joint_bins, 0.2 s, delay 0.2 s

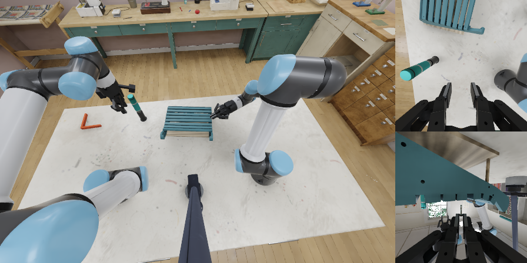R joints -14 19 120 64 36 12, 416 -170 134, -36 92 -16, -93 -37 -2, 6. L joints -3 -25 112 87 90 93, 379 300 330, 0 0 -100, -100 -10 0, 36. Camera -94 -7 847, 49 -6 -87, -11 -99 0

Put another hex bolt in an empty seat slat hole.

128 128 128 128 128 128 1 128 128 128 128 128 128 109
